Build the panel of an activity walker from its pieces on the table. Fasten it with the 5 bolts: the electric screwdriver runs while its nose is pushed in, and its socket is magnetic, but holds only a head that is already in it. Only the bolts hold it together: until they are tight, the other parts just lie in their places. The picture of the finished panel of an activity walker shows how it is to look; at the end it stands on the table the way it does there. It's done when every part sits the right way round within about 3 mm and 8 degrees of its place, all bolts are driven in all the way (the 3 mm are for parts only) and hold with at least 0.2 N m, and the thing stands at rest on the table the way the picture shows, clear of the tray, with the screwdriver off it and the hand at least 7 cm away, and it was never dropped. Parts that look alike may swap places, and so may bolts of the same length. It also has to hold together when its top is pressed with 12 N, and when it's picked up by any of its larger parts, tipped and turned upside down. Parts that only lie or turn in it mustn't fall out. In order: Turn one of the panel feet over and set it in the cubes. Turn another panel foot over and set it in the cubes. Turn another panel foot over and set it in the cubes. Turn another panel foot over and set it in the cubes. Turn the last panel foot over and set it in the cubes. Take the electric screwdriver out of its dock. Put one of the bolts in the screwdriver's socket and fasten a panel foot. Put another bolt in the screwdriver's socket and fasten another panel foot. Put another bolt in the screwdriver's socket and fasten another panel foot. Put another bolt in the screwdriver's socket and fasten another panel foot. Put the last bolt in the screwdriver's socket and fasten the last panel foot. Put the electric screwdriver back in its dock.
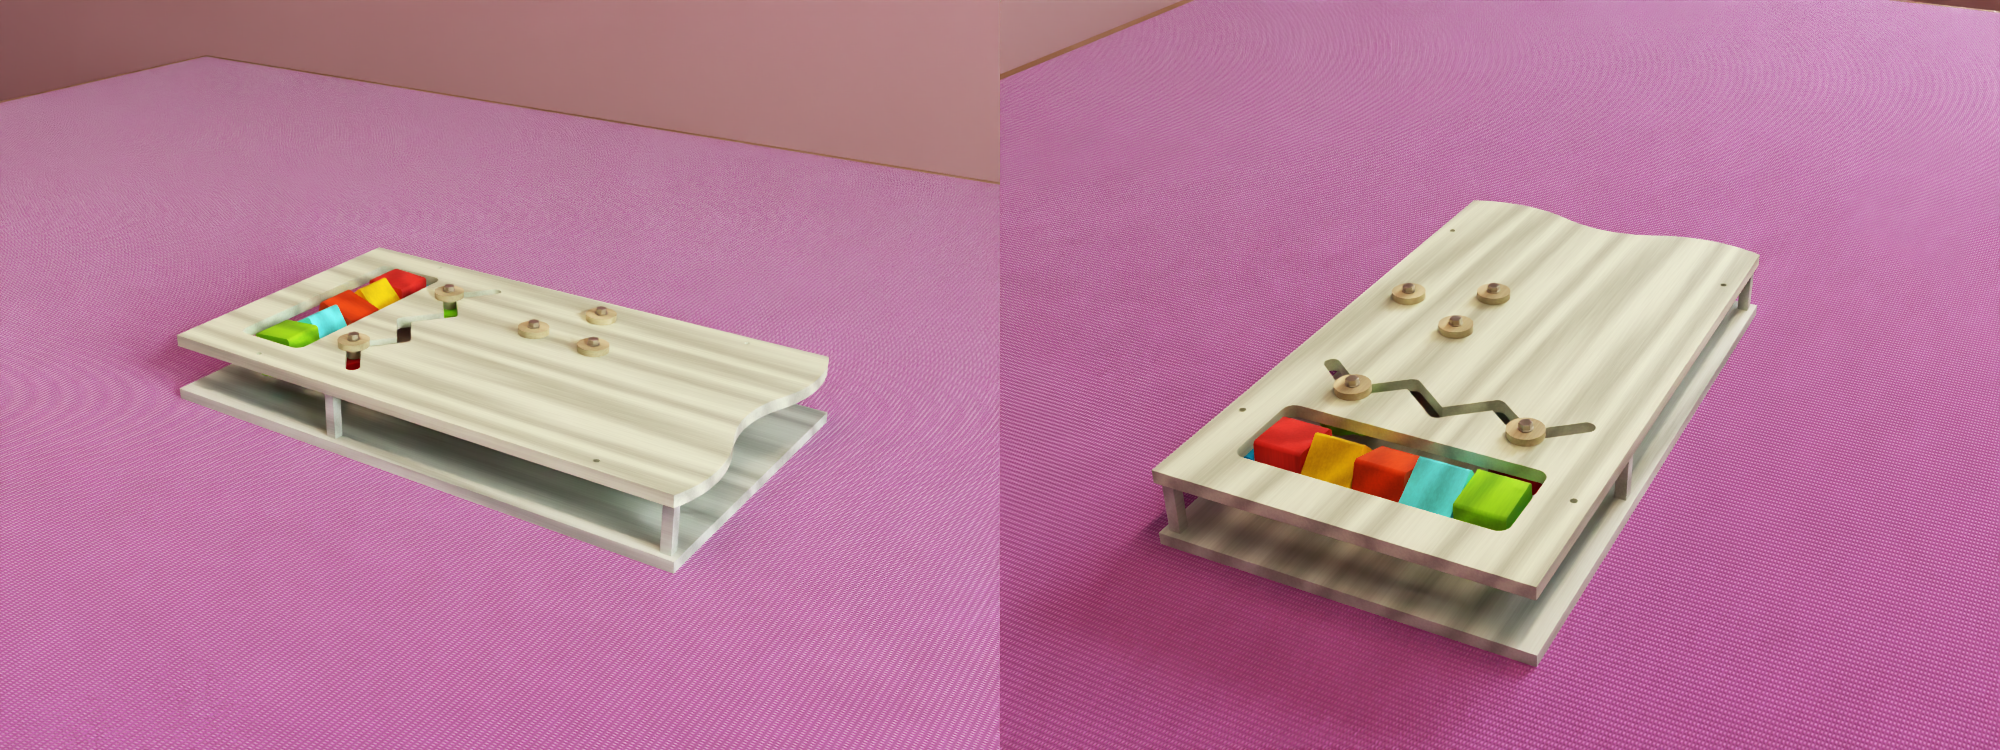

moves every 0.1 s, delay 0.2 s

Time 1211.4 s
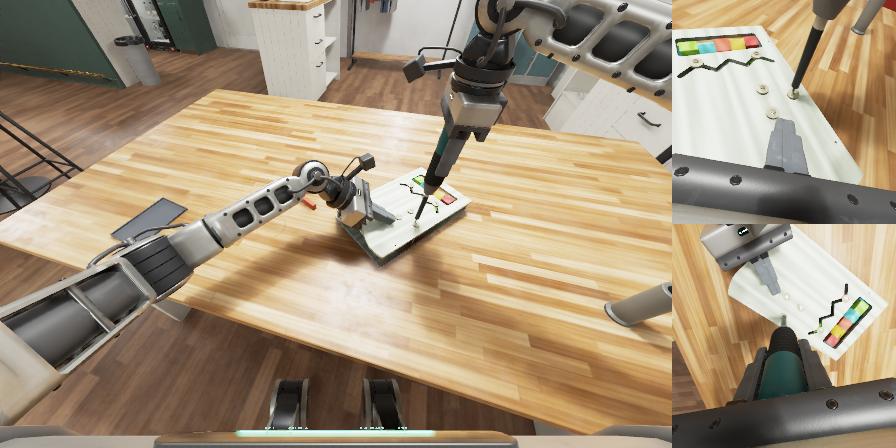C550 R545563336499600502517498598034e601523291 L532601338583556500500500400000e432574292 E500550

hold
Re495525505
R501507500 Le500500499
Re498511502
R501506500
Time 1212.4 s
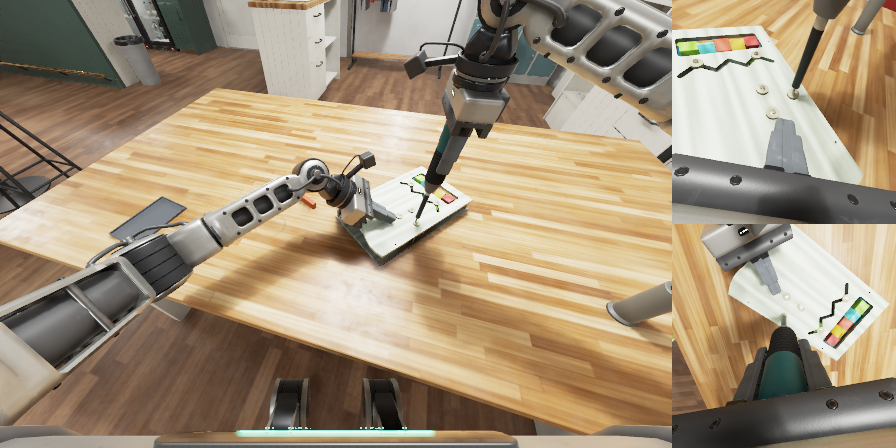C550 R545561336499600501517499598034e600528292 L532600338583556500500500400000e432574292 E500550

R500495500 Le499503500
R500494499e500489499
hold
R500496501
hold
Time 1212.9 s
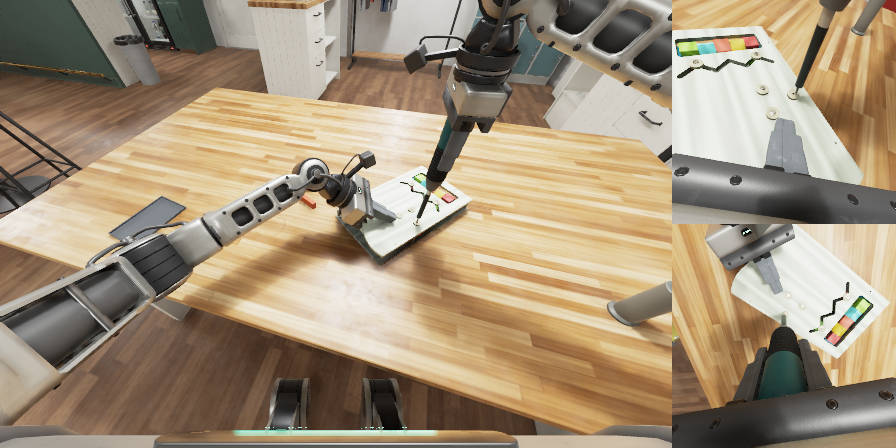C550 R545559336500600500517500598034e600524292 L532600338583556500500500400000e432574291 E500550

hold
hold
hold
hold
hold
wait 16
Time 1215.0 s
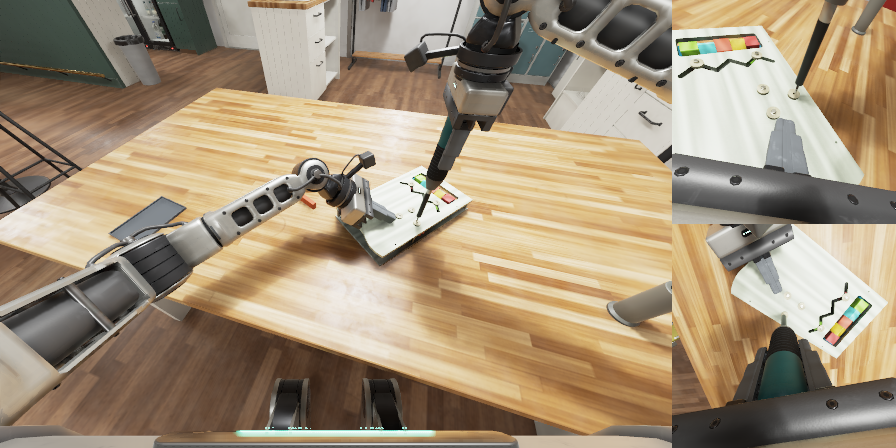C550 R545559336500600500517500598034e600523292 L532600338583556500500500400000e432574292 E500550

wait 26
R501501500
R501503500
R501505500
R501506500
R501507500
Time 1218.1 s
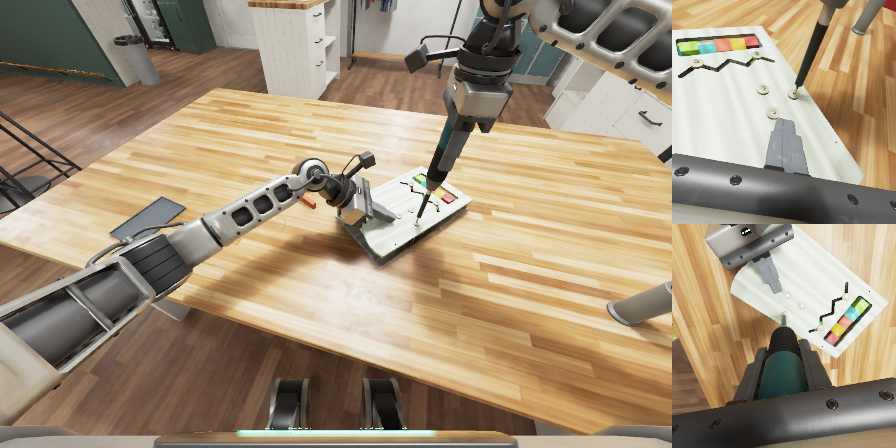C550 R545560336500600501517500598034e600524292 L532600338583556500500500400000e432574292 E500550

R501508501
hold
hold
R500505501
hold
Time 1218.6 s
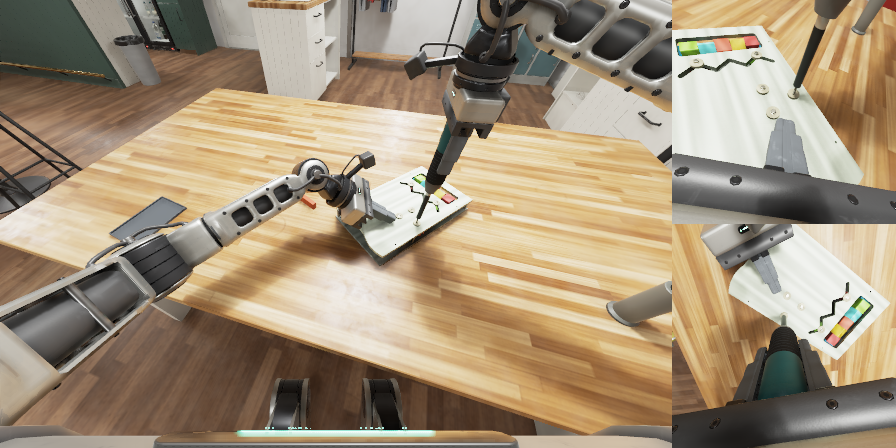C550 R546562336500600501517499599034e600524292 L532600338583556500500500400000e432574292 E500550

R499505500
R499506499
R500506499
R500506498
R501506500
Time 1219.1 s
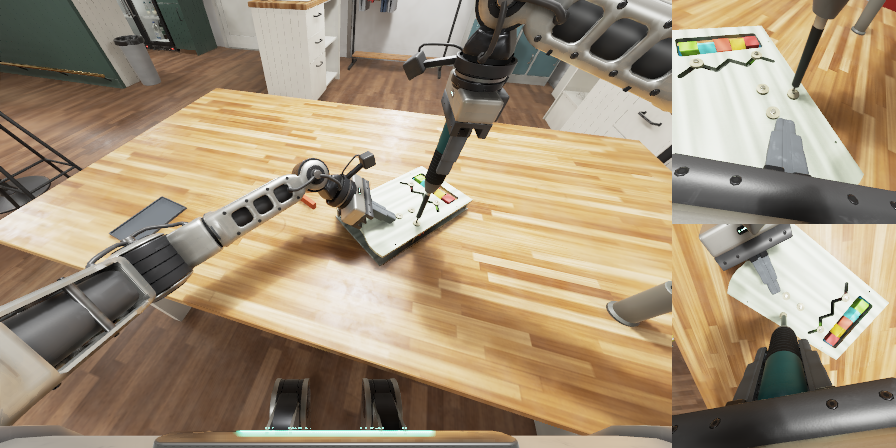C550 R546562336501600502517498598034e600524292 L532600338583556500500500400000e432574292 E500550

hold
R500501501
R500503502
R499504502
R499504500
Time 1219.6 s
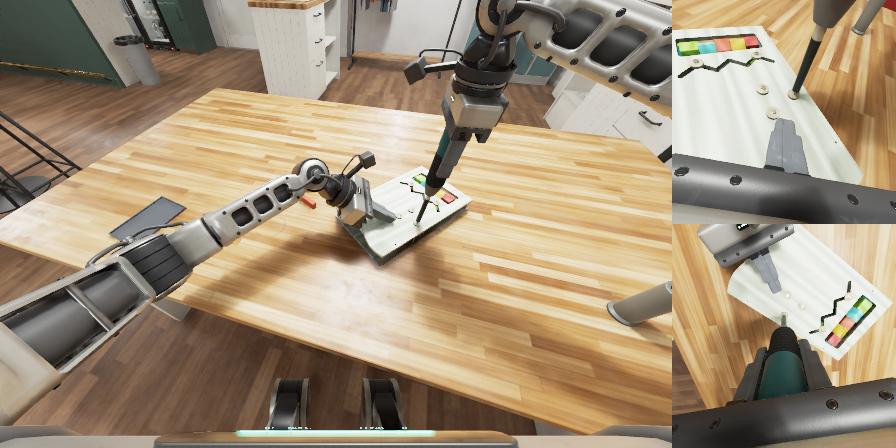C550 R546563336500600501517499598034e601525292 L532600338583556500500500400000e432574292 E500550

hold
hold
hold
hold
hold
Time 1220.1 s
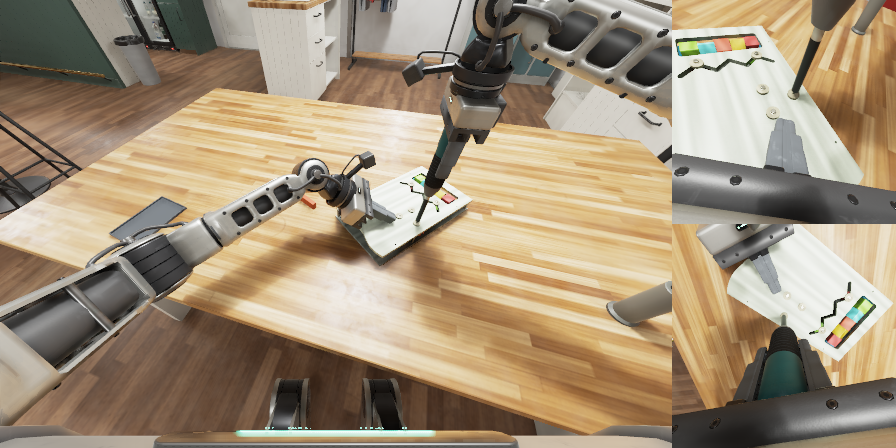C550 R546564336500600501517499598034e601525292 L532600338583556500500500400000e432574292 E500550

R500504500e498517502
R500505500 Le500500500
Re499508501
R500504500
R499506500
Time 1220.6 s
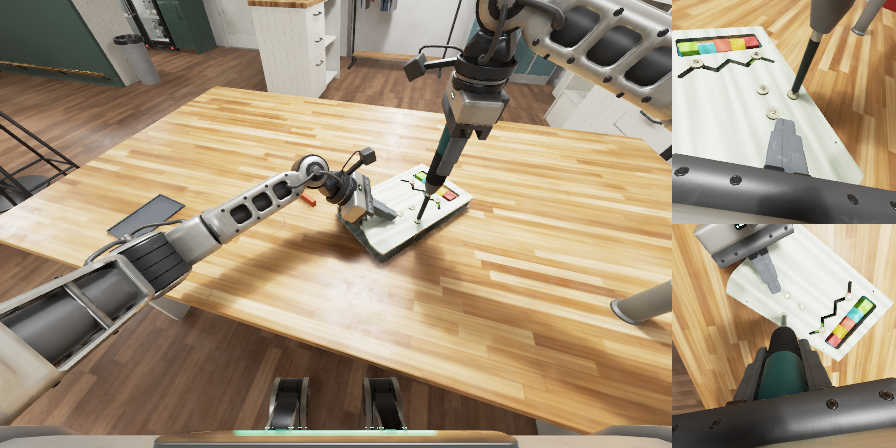C550 R546563336500600501517499598034e600527292 L532599338583556500500500400000e431573292 E500550

hold
R500505500
hold
hold
hold
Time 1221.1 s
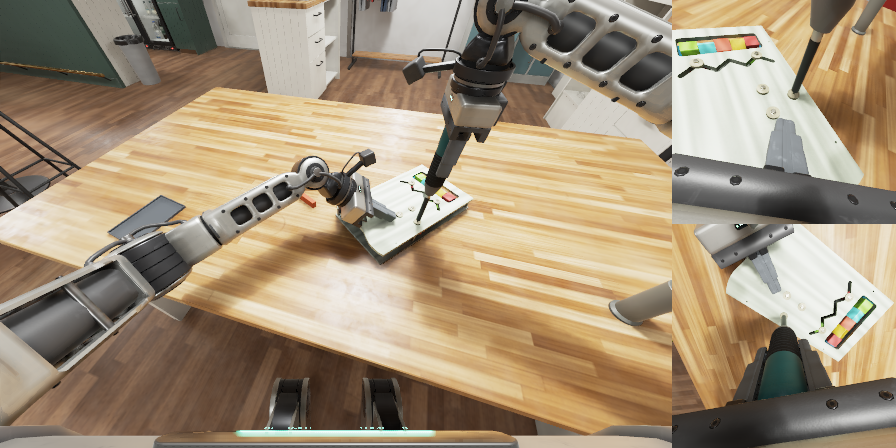C550 R546563336500600501517499598034e600528292 L532599338583556500500500400000e431574292 E500550

R499505500
hold
hold
R500505500
hold
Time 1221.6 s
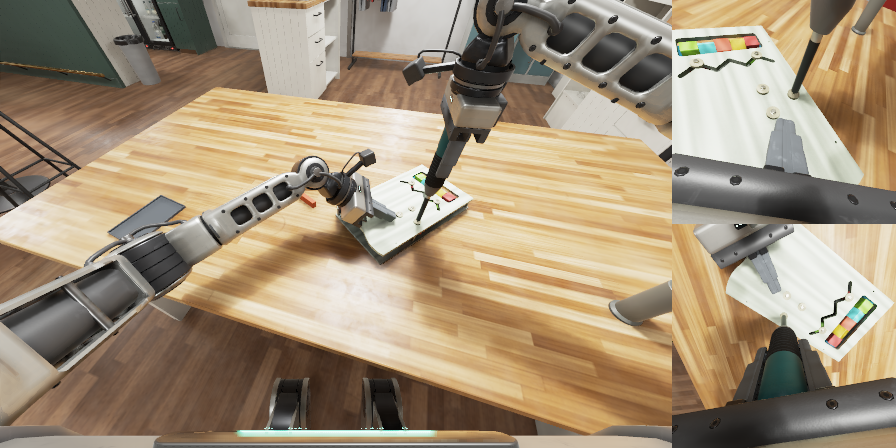C550 R546563336500600501517499598034e600528292 L532599338583556500500500400000e431574292 E500550

hold
R500505500
hold
hold
R500505501
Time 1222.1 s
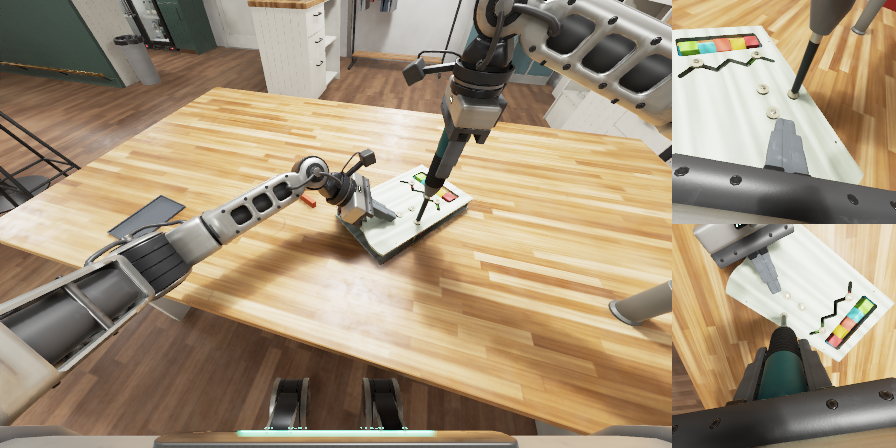C550 R546564336500600501517499598034e600528292 L532599338583556500500500400000e431574292 E500550

hold
R499505500
R499505500
hold
R500505500
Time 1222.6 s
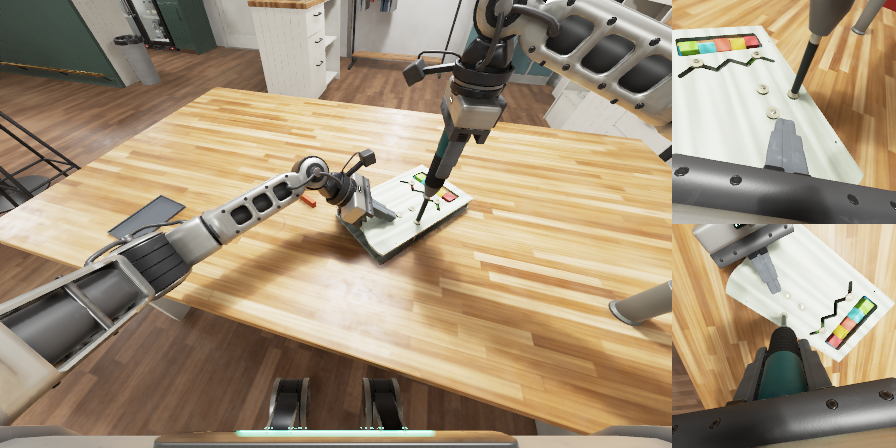C550 R546564336500600501517499598034e600528292 L532599338583556500500500400000e431574292 E500550

hold
R500506500
hold
hold
hold
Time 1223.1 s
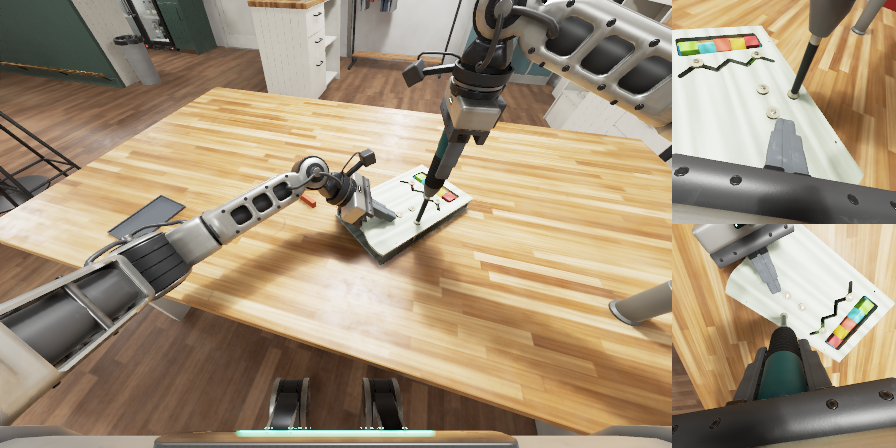C550 R546564336500600501517499598034e600528292 L532599338583556500500500400000e431574292 E500550

hold
hold
hold
R500506500
hold
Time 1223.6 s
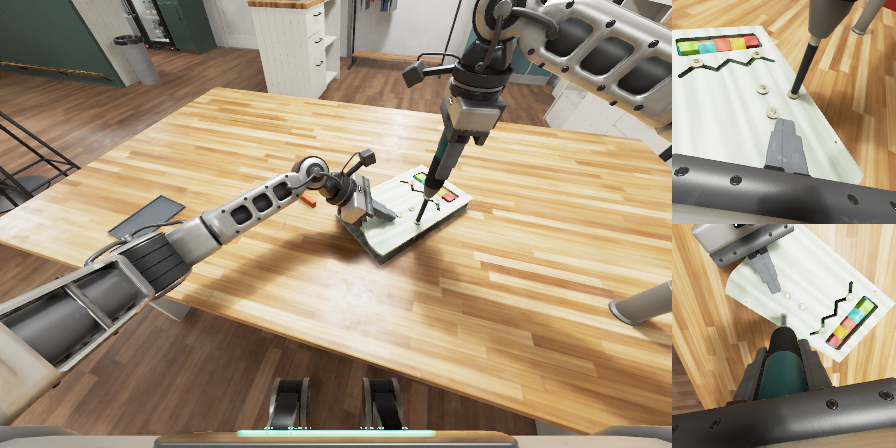C550 R546564336500600501517499598034e600529292 L532599338583556500500500400000e431574292 E500550

hold
hold
hold
hold
hold
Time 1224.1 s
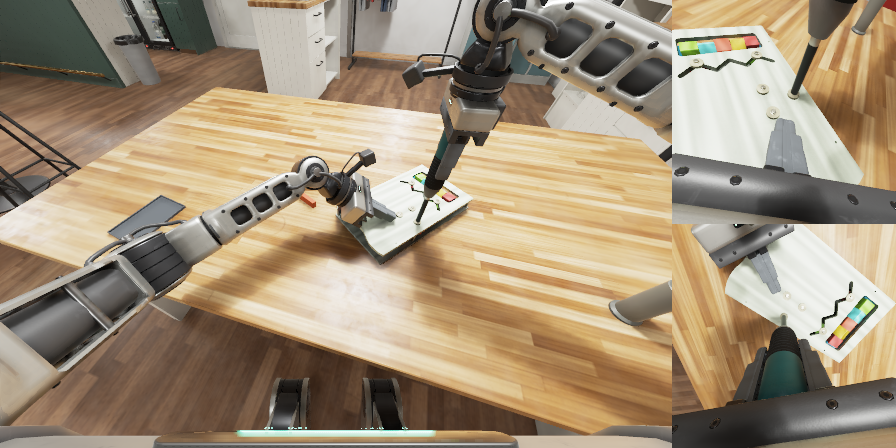C550 R546564336500600501517499598034e600529292 L532599338583556500500500400000e431574292 E500550

R499506500
hold
hold
hold
hold
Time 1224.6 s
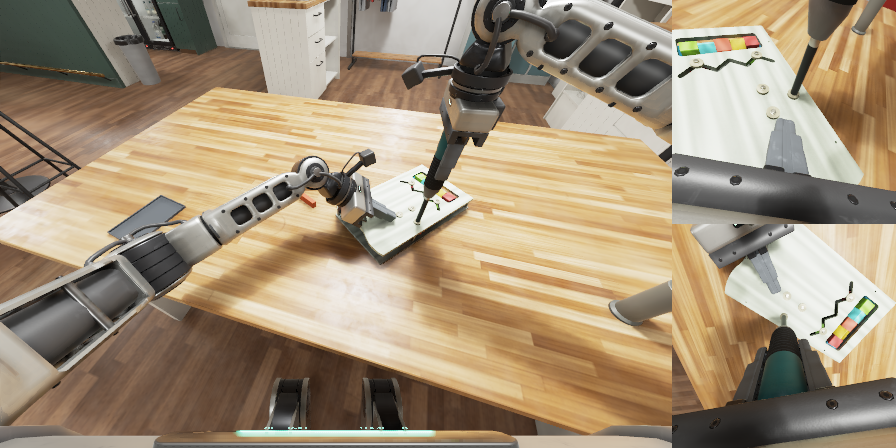C550 R546565336500600501517499598034e600529292 L532599338583556500500500400000e431574292 E500550

hold
R500506500
hold
hold
hold
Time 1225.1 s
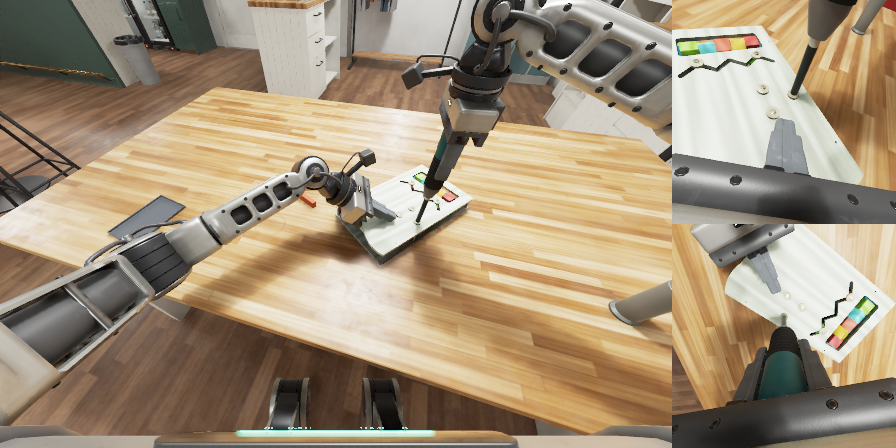C550 R546565336500600501517499598034e600529292 L532599338583556500500500400000e431574292 E500550

hold
hold
hold
R500505500
hold
R500506500
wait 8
R499505500
hold
R500506500
hold
hold
hold
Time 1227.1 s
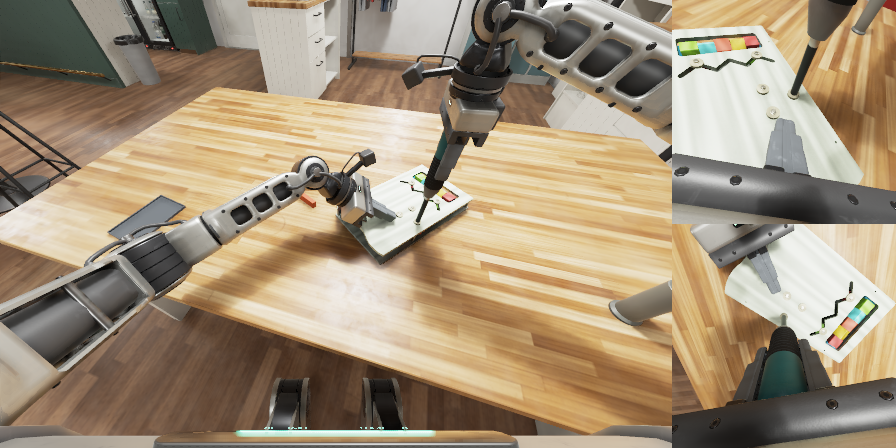C550 R546565336500600501517499598034e600529292 L532599338583556500500500400000e431574292 E500550

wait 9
Re495522503
hold
hold
hold
hold
hold
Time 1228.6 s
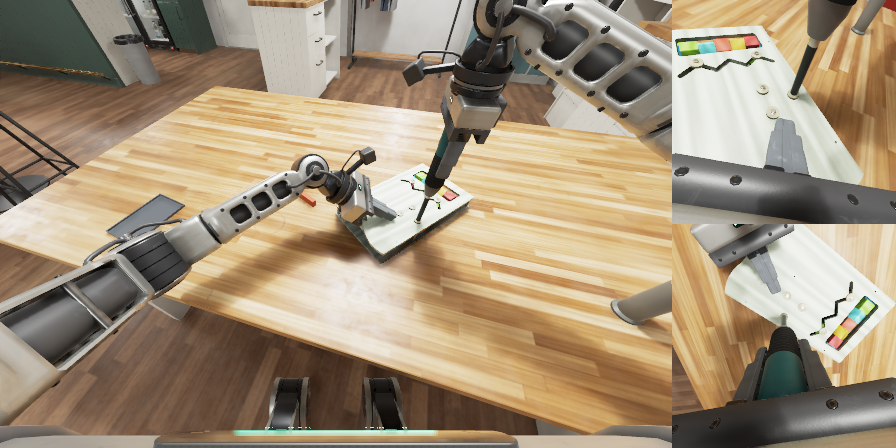C550 R546564336500600501517499598034e599533293 L532598338583556500500500400000e431573292 E500550

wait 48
R500505500
R500503500
R500499500e501495499
R500495499
R500493499e502489499
R500486499e501484500
R499477499e499478501 Le499502501
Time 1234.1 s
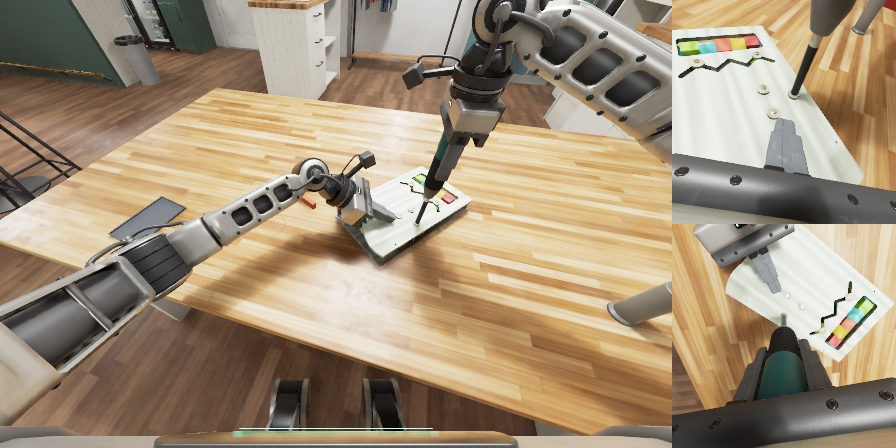C550 R546564336500600501517499598034e600532292 L532600338583556500500500400000e431574292 E500550

R498472500e498473500 L499501499
R499467501e497469499 L499494499
R505460501500502500500e499463495 L499484499
R514459500500504500500e503461489 L499476499500500501514
R530470501500507500500e512468480 L487480498500499504507
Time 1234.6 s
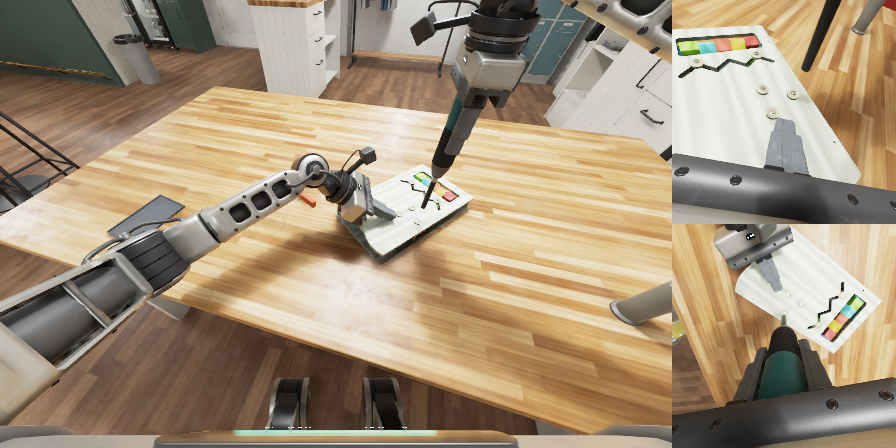C550 R546548335500600500518500598034e599516291 L531596338582557500500500400000e431572293 E500550

R545486501500511500500e520478473 L472488495499499509497
R552496501500513500500 L460495494499498513500
R552497501501513500500e521500478 L454498494499498515506
R552498501500513499500 L450500494498497516500
R552499501500513500500 L449500492498497516505
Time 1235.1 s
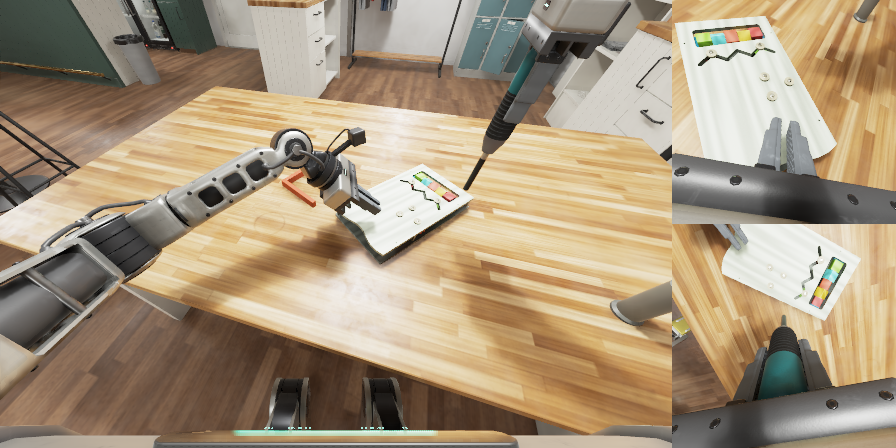C550 R568539336500600500537500593034e608507279 L516590336571571501503499400014e419565294 E500550

R549501501500512500500 L448501492498498517500
R545501502500511499500 L447500493498498517505
R533500502500508499500 L446500493498497517500
R521499501500506500500 L446501493498497517505
R510498500 L446501493498498517500
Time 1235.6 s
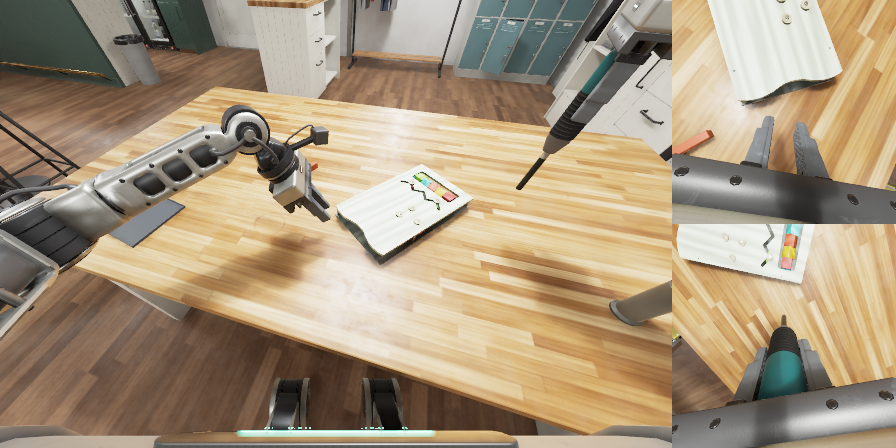C550 R592540337500600500554500584034e614510273 L491590332549587502508498400024e407557292 E500550

L446500494498498517505
L446500494498498517500
L446499493498497517504
L449499492498497516500
L454498492499498514500
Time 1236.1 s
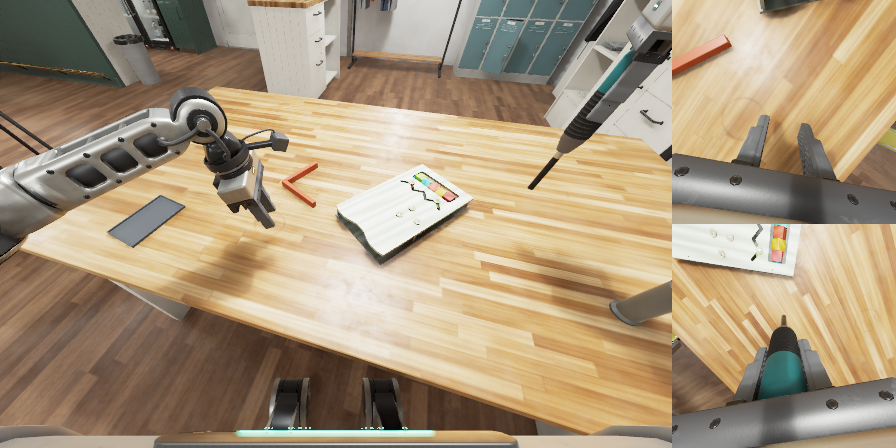C550 R596540337500600500557500582034e615510272 L459590329517599501515499401038e393548285 E500550

L466499494499499511500
L479500496499499507500
L490500498
L496500499500500501505
hold
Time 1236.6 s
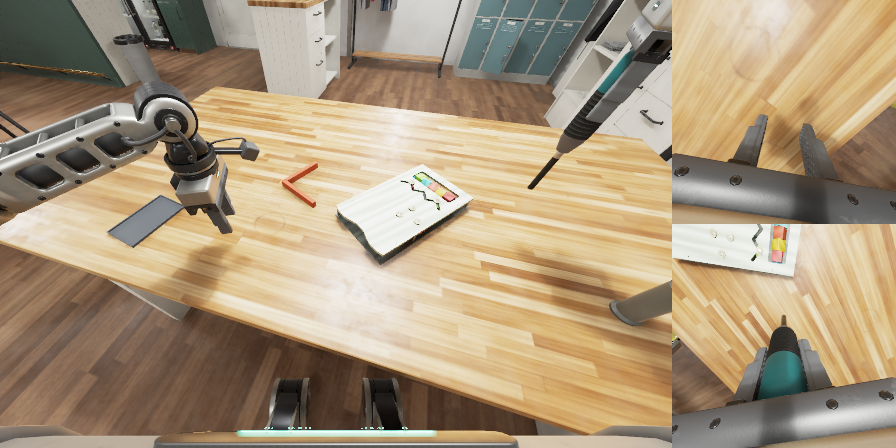C550 R595540337500600500557500582034e615510272 L443589326500600500517500402038e387544281 E500550

hold
L500500500500500500497
hold
hold
hold
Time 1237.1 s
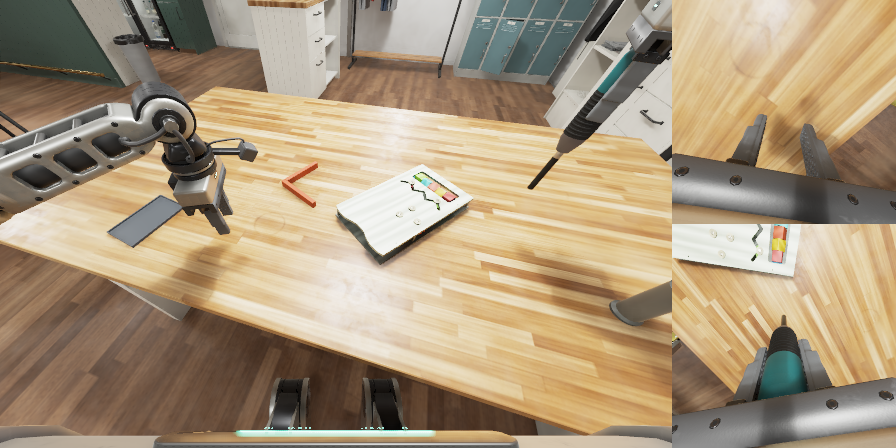C550 R595540337500600500557500582034e615510272 L443589326500600500517500402040e387544281 E500550

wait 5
L501500500 B500500498
R504499497500501500500 L504500502500501500500 B500500488
R512499490500503500500 L510500505500503500500 B500500472
R521499482500505500500 L519500509500505501500 B500500456
R525498477500506500500 L524500510500506501500 B500500443
R523498477500506500500 L523500509500506500500 B500500435
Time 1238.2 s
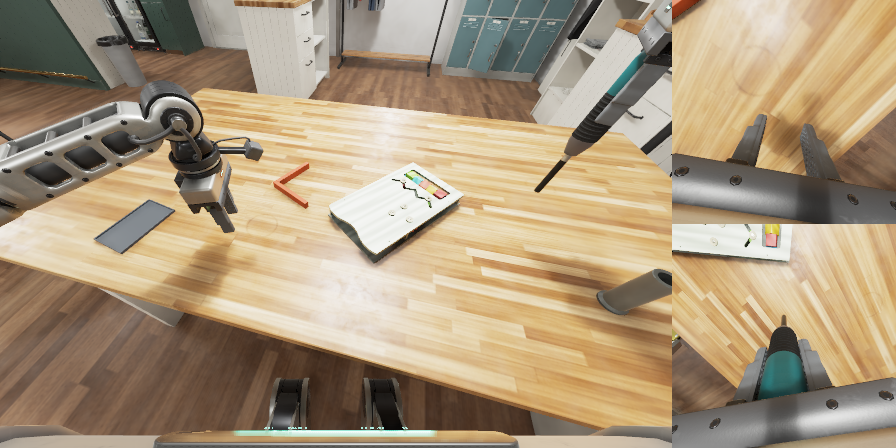C550 R600540333500600500561500580034e618512268 L447589328500600500513500401040e391545284 E500550

R518499481500505500500 L519499508500505500500 B500500430
R512499487500504500500 L513499505500503500500 B500500430
L506500502 B500500434
R498498501500499500500 L498501499 B500500443
R490498509500497500500 L490500497501498500500 B500500455
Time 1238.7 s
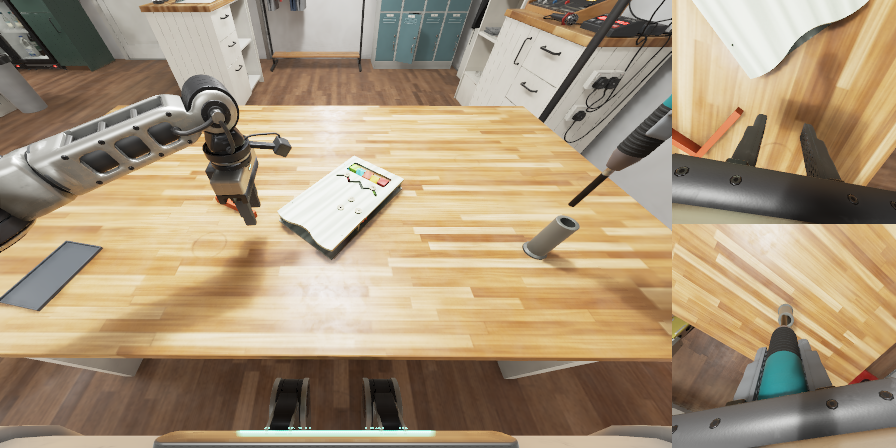C550 R609540325500600500567500574034e622515260 L456589331499600499506499400040e398545291 E500550

R484499516500496500500 L483500494501496499500 B500500469
R478499521500495499500e488489519 L478500491500494499500 B500500485
R475498523500494499500 L476500489500494500500
R476497520500494500500 L478500490500495500500
R484499513500496500500 L486500492500496500500
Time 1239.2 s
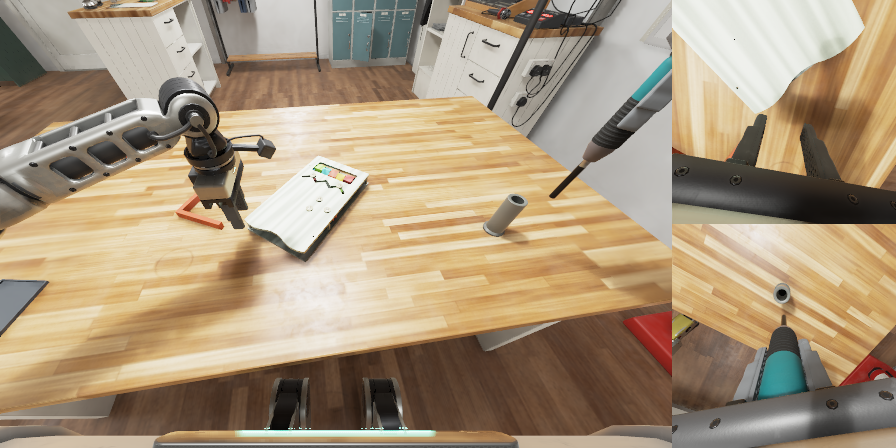C550 R601540332500600500562500579034e619512266 L448589328500600500513500401040e393545286 E500550

R493499506 L494500496
R498499502 L498500498
hold
L499500500
R500499500500499500500
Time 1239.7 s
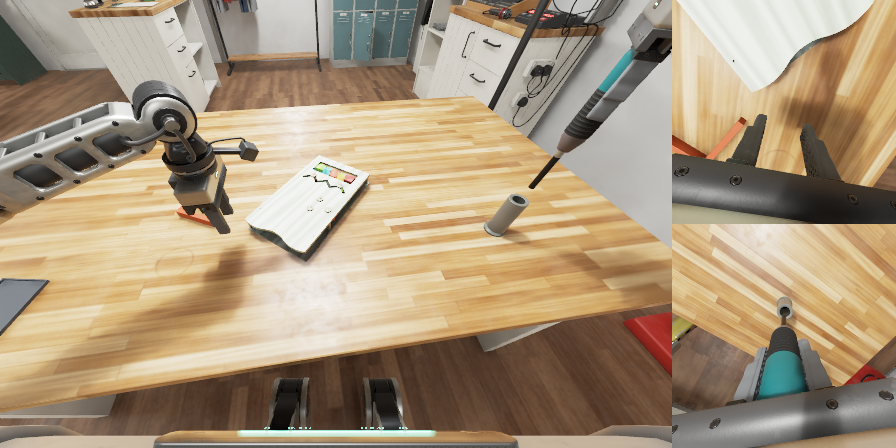C550 R596539337500600500558500582034e615509272 L443589326500600500517500401040e388544281 E500550

hold
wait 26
R500500500
R500505500
R500511500
R500515501
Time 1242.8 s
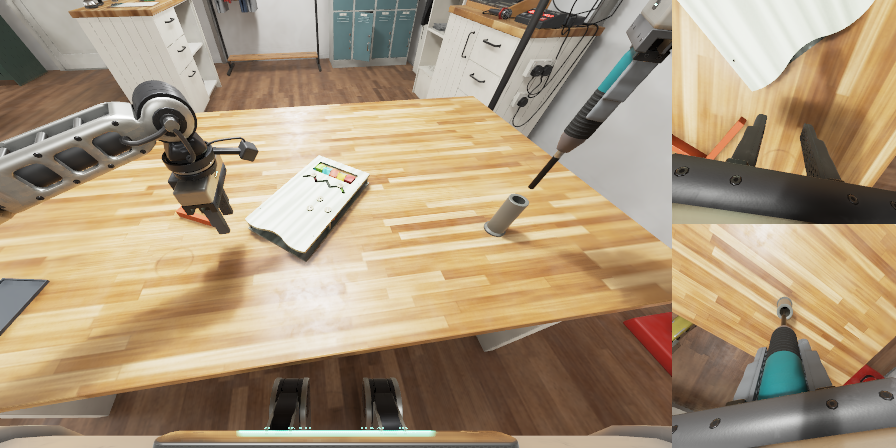C550 R596540337500600500557500582034e615510272 L443589326500600500517500401040e388544281 E500550

R501518502
R501522501
R500524500
R499525500
R499525500
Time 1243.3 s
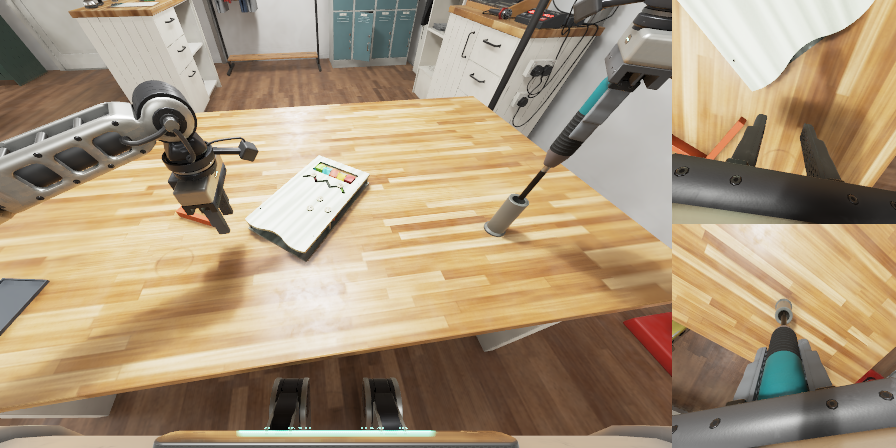C550 R596549338500600500557500582034e616513271 L443589326500600500517500401040e388544281 E500550

R499526500
R500525500
R500523500
R500520500
R501515500
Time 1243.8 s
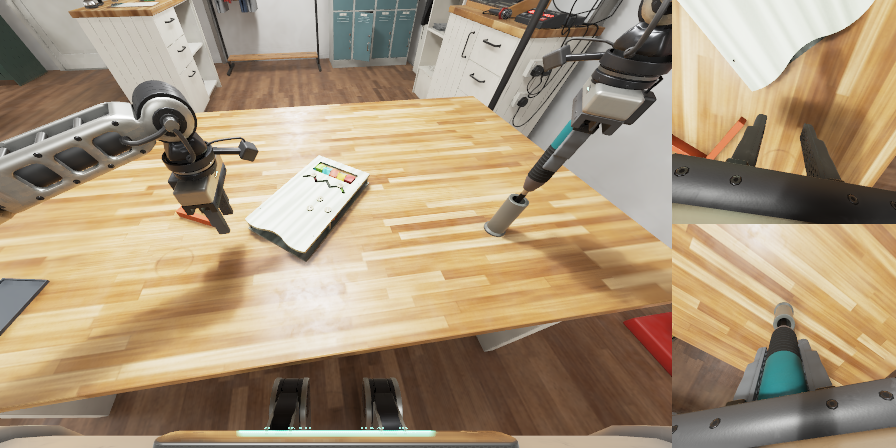C550 R596565338500600500557500582034e618519270 L443589326500600500517500401040e388544281 E500550

R500510500
R499508499
R499505499
R500502499
hold
